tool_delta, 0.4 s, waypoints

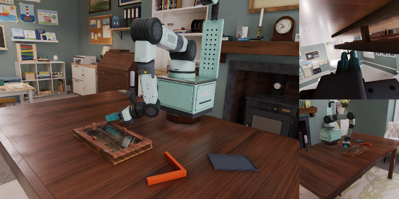R -184 339 951, -91 34 23, -25 0 -97, 6. Camera 395, 1 25 97, 100 -3 0

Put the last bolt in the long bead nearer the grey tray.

R503500501500500500494
